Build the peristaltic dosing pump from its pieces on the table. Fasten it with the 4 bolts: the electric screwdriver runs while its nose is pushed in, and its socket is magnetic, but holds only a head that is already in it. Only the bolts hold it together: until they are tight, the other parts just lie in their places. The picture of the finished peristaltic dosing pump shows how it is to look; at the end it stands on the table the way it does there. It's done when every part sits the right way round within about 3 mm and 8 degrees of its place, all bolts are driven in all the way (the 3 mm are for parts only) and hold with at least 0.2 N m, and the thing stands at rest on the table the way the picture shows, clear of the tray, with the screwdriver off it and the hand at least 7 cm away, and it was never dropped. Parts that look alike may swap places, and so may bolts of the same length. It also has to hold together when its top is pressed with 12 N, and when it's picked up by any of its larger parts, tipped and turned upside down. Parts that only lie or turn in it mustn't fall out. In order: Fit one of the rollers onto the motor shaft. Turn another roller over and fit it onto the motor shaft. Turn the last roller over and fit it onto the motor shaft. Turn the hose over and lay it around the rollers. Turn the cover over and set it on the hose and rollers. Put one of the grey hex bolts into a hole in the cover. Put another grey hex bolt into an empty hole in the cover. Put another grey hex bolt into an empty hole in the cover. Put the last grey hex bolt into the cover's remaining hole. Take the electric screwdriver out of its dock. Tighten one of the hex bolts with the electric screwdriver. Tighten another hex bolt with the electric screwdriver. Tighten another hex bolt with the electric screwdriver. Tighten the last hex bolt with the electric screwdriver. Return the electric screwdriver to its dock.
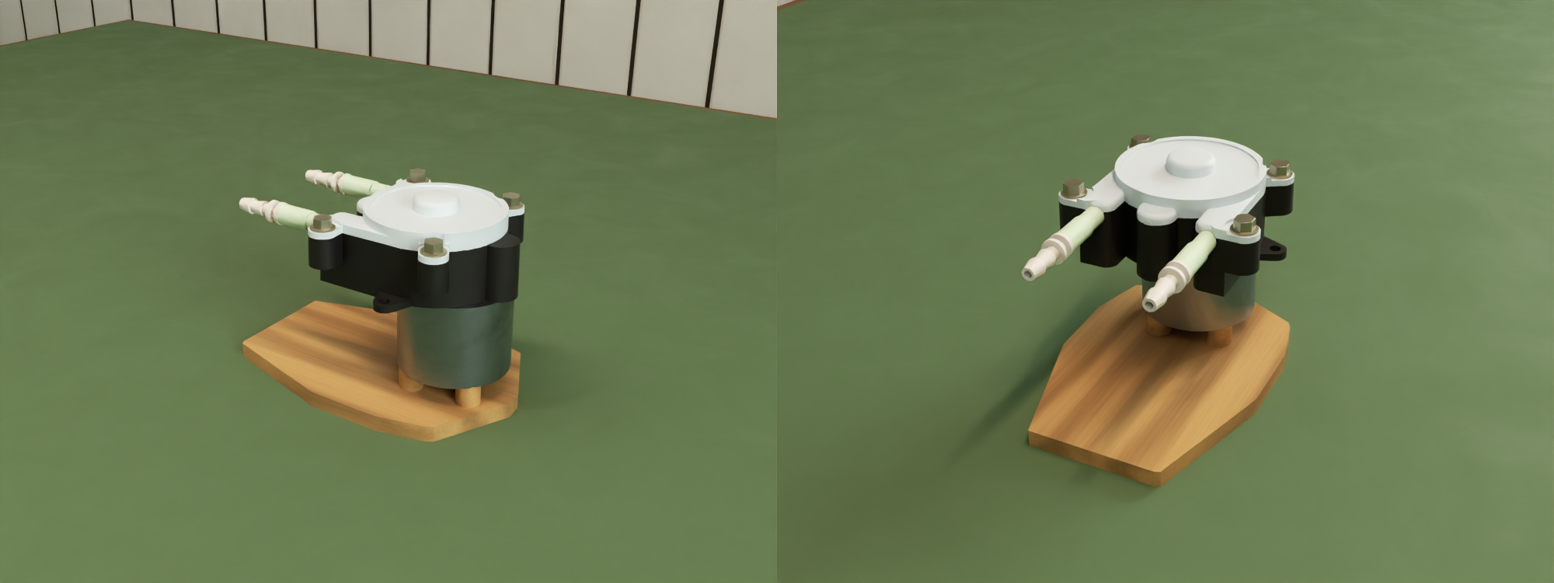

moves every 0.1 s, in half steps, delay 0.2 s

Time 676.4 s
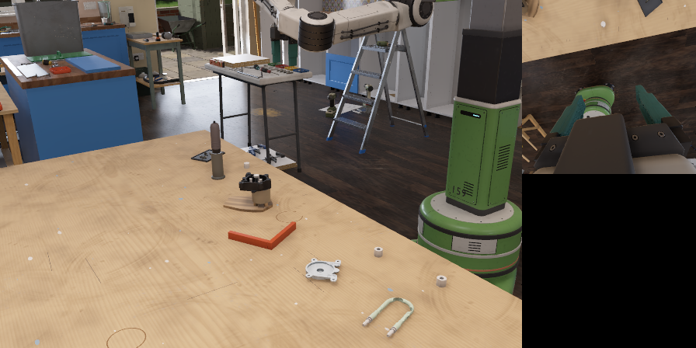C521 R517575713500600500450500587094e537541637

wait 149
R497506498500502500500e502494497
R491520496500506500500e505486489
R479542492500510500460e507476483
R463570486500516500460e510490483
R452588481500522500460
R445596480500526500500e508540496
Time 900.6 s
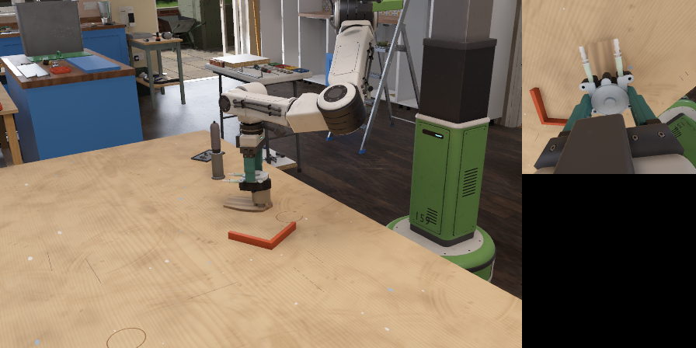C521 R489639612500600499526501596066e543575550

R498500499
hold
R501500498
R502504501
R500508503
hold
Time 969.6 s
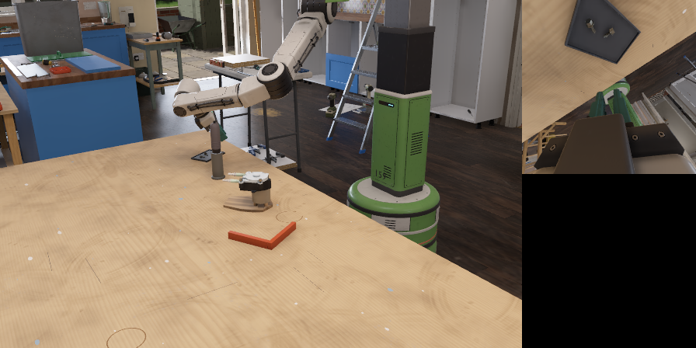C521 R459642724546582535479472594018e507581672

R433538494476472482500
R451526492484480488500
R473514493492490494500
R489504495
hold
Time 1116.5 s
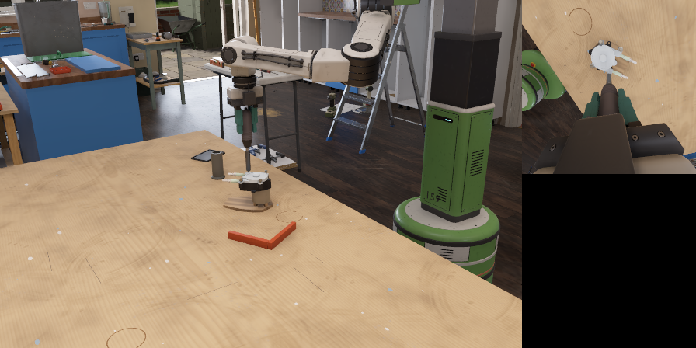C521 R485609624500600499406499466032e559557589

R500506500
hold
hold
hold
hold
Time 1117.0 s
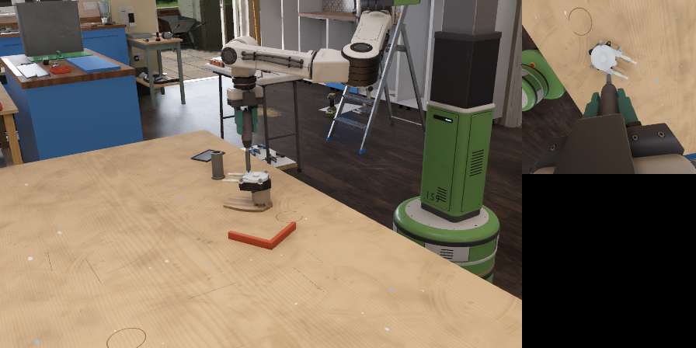C521 R485609624500600499406499466032e559557589

R498506499
hold
hold
hold
hold
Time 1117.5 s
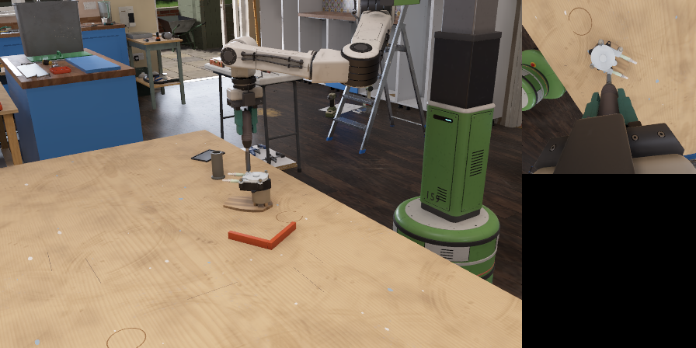C521 R485609624500600499406500466032e559557590

hold
hold
hold
hold
hold
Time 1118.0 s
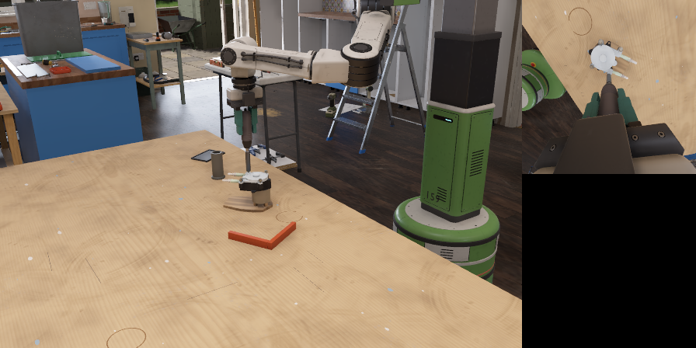C521 R485609624500600499406500466032e559557590

hold
hold
hold
hold
hold
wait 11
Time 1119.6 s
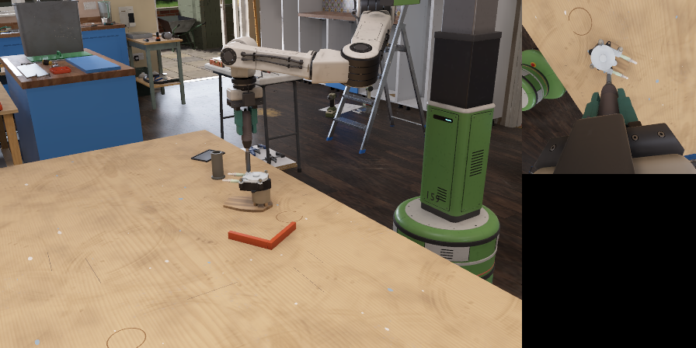C521 R485609624500600499406500466032e559557590

hold
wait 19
R500506500
R500508500
R500510500
R500512500
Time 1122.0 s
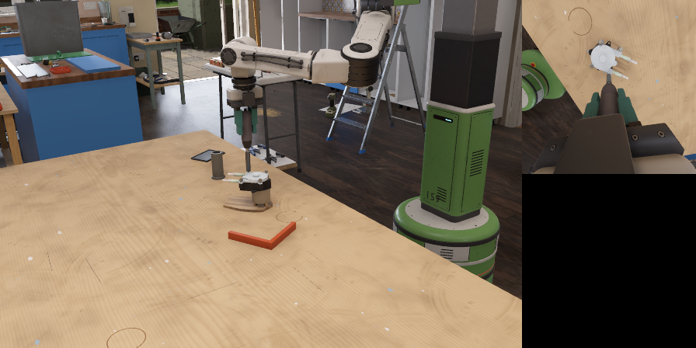C521 R485609624500600499406500466032e559557590

R500512500
R498514499
R500516500
R500518500
R500520500
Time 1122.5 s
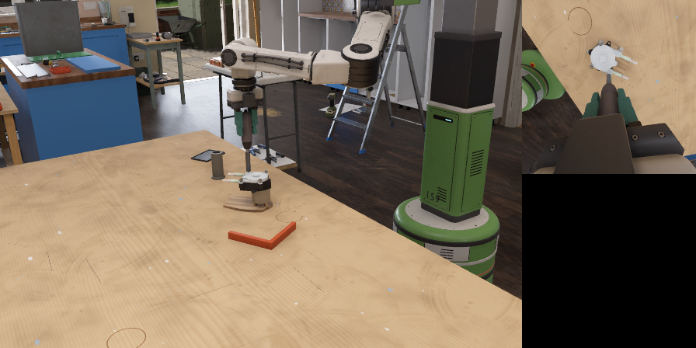C521 R485610624500600499406500466032e559558590

R498522499
hold
hold
R500522500
hold
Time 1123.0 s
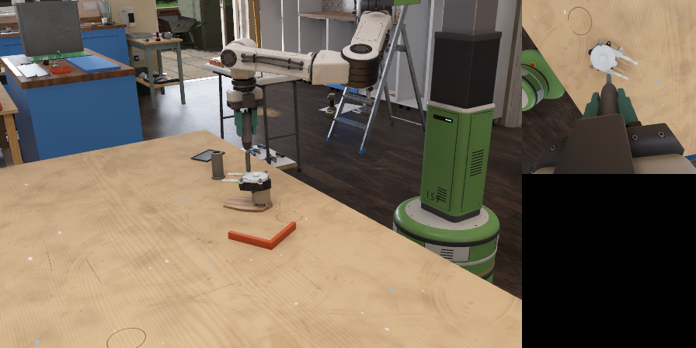C521 R485610624500600499406500466032e559558590

hold
hold
hold
hold
hold
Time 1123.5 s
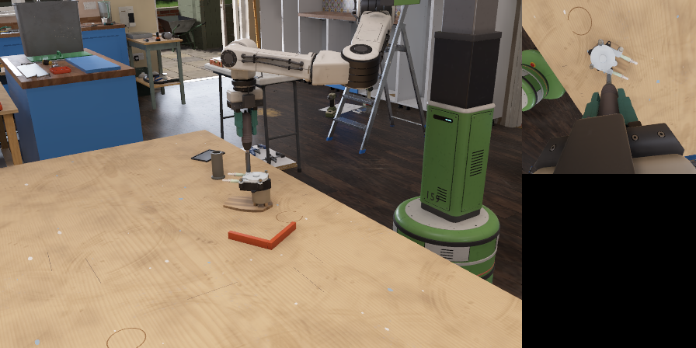C521 R485611624500600499406500466032e559558590

hold
hold
hold
hold
hold
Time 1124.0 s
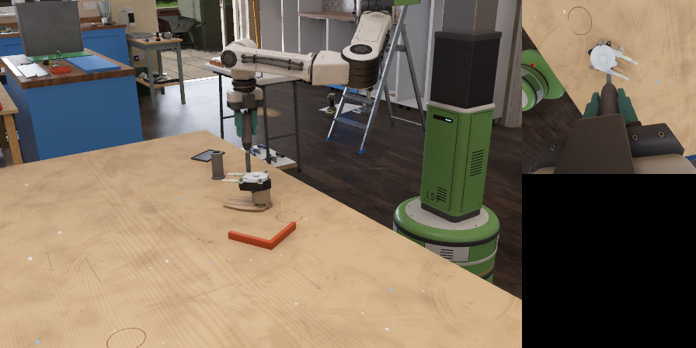C521 R485611624500600499406500465032e559558590

hold
hold
hold
hold
hold
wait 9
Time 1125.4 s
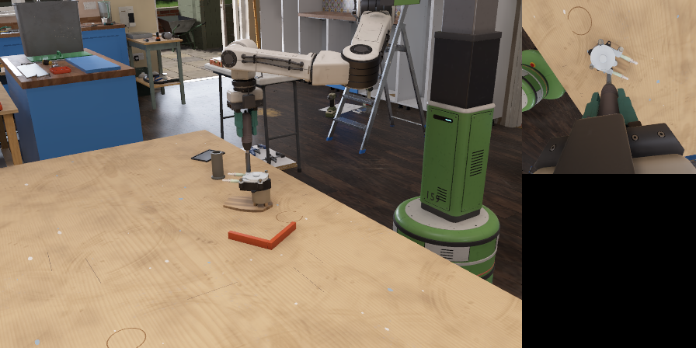C521 R485611624500600499406500466032e559558590

hold
hold
hold
hold
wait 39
R498516499
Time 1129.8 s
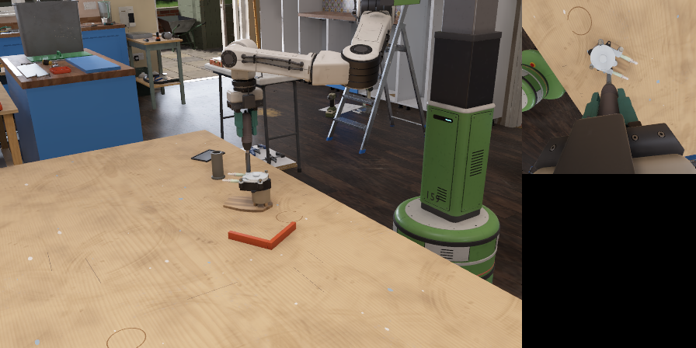C521 R485611624500600499406500466032e559558590

R498510499
R500502500
R500486500
R502474494
R508470479e513478489
R516472460
R525484441
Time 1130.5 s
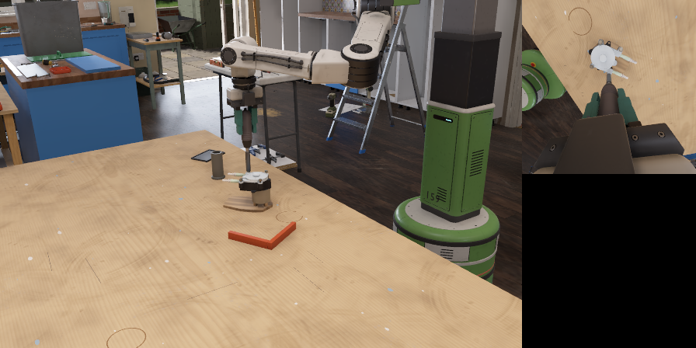C521 R485609624500600499406500466032e559557589

R529494429
R531498426e551490487
R526500440
R516504460
R508506481
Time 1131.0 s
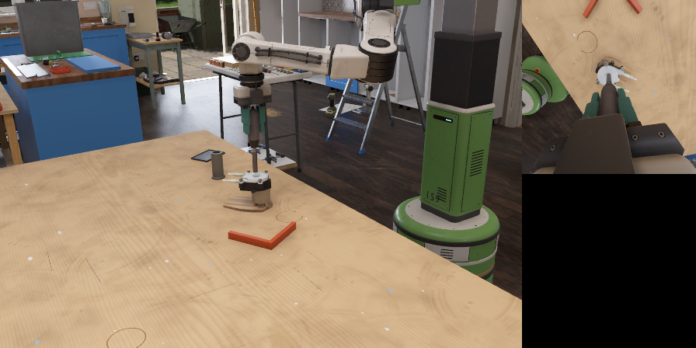C521 R491605608500600499406499466032e570554586

hold
hold
R500498500
hold
hold
hold
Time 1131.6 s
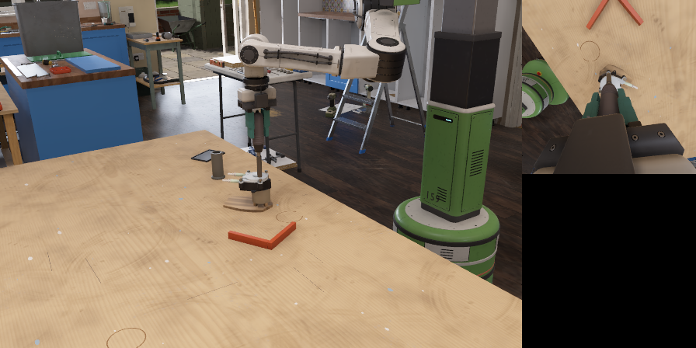C521 R493606603500600499406499466032e574554585

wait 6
R502500501
R502504501
R502508501
R500508500
R500506500
R500502500
R500504500
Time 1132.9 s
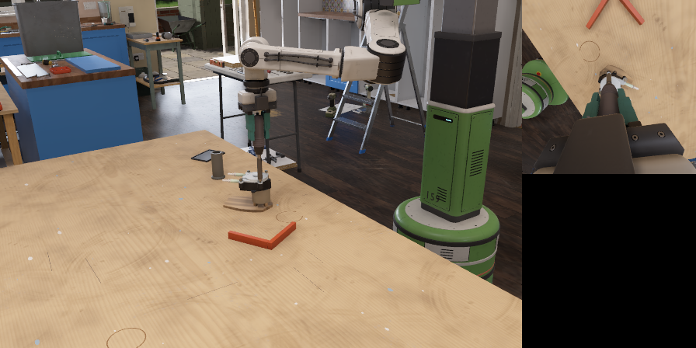C521 R493607603500600499406499466032e574555586

hold
R500506500
R502508501
hold
R499508502
R499510502
R500506500
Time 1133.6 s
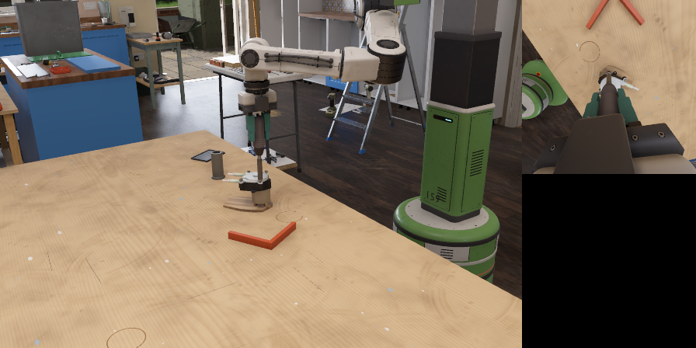C521 R494608603500600499406499466032e574555586

R500506500
R500508500
R500508500
R500508500
R500508500
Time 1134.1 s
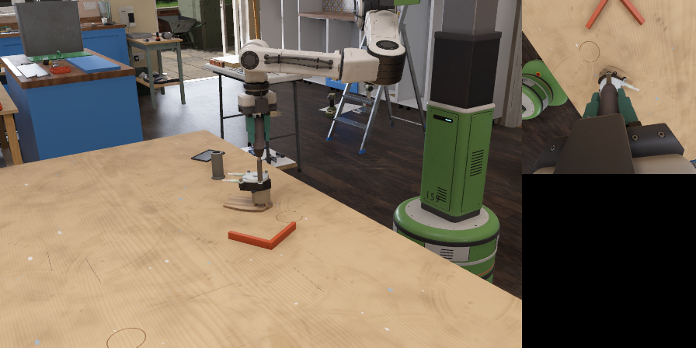C521 R493609603500600499406499466032e574556586

R500510500
R500510500
R500510500
R501512498
hold
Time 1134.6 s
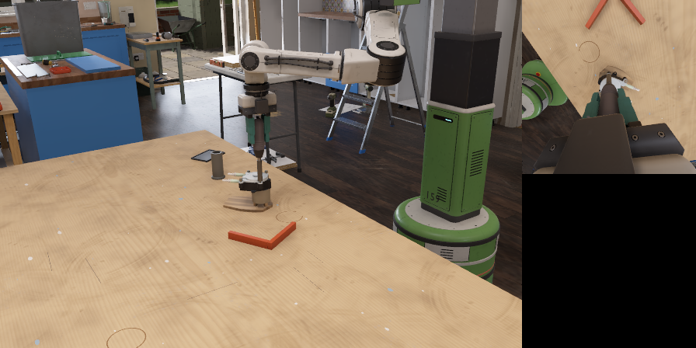C521 R493610602500600499406499466032e574556586

R500512500
R500514500
hold
R500516500
R500516500
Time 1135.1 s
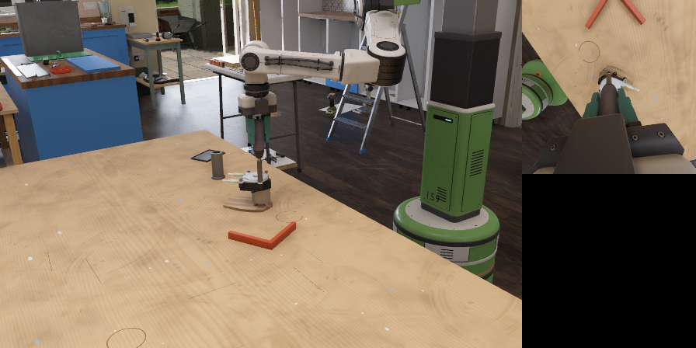C521 R493610602500600499406499466032e574556586

R500518500
hold
hold
hold
R500518500
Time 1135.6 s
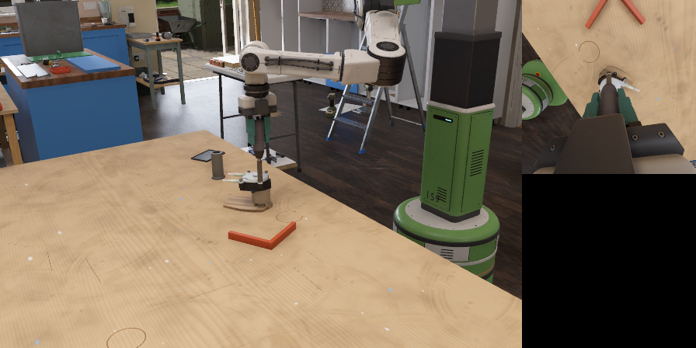C521 R493610602500600499406499466032e574557586

hold
hold
R500518500
hold
hold
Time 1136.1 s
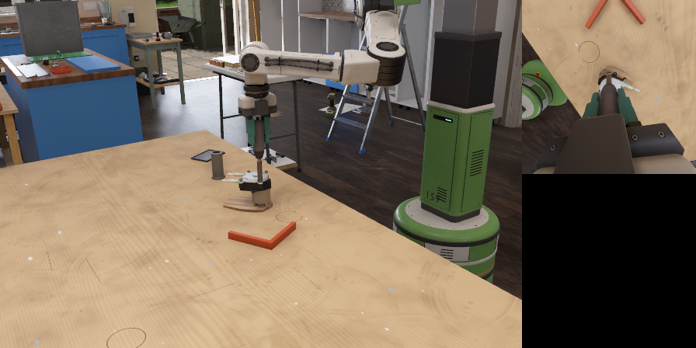C521 R493610602500600499406500466032e574557586

hold
hold
hold
hold
R500518500
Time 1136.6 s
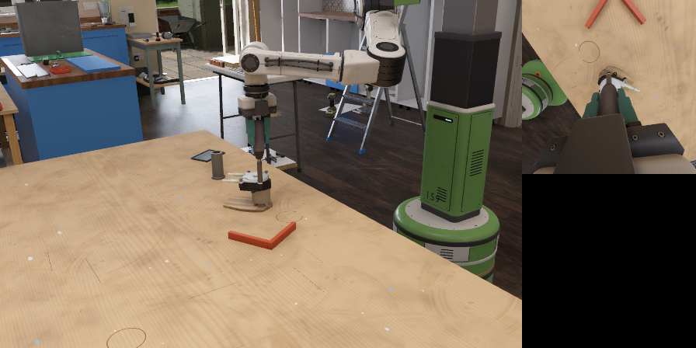C521 R493611602500600499406500466032e574557586

hold
hold
hold
hold
hold
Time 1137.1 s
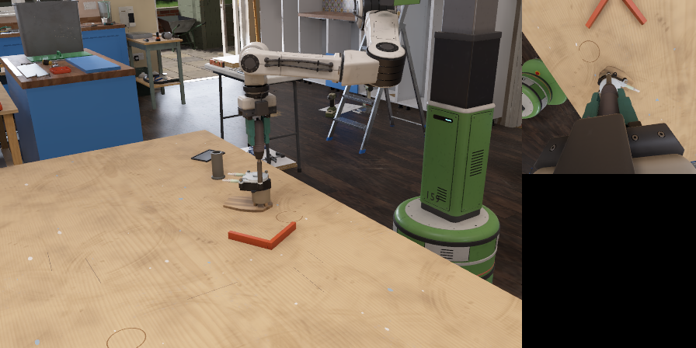C521 R493611602500600499406500465032e574557586

hold
hold
hold
hold
hold
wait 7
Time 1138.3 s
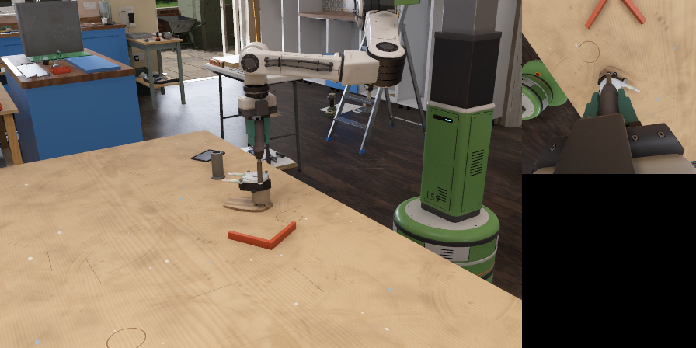C521 R493611602500600499406500466032e574557586

hold
hold
hold
hold
hold
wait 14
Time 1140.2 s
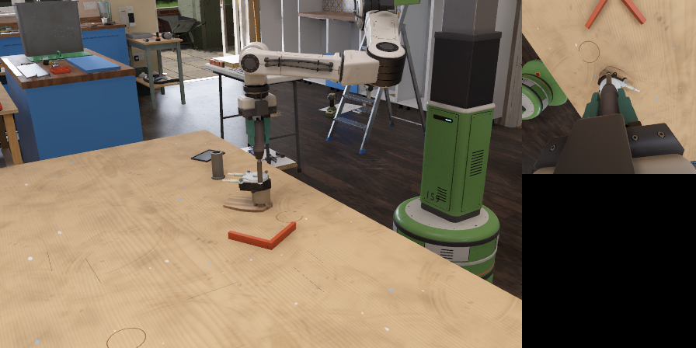C521 R493611602500600499406500466032e574557586

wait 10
R500514500
R500508500
R500496500e501492498
R500480500
R492472501
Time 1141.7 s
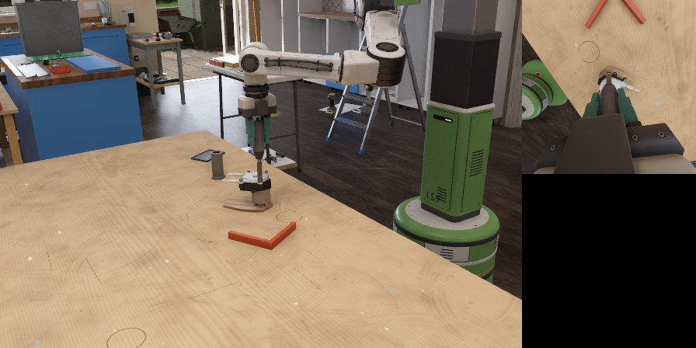C521 R493611602500600499406500466032e574557586

R475468504
R454476509
R439490513
R443500511
R464506506
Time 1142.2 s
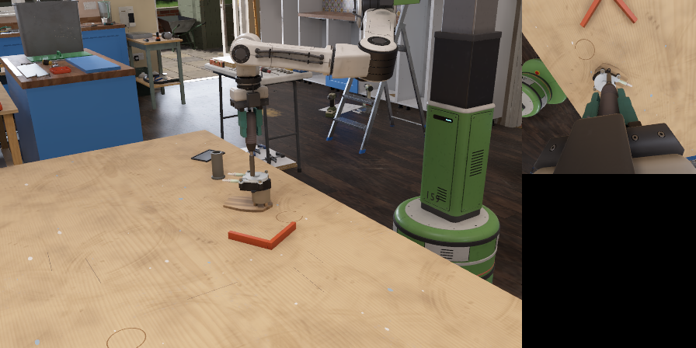C521 R488605603500600499406500466032e569553586

R483504503e483494503
hold
hold
hold
hold
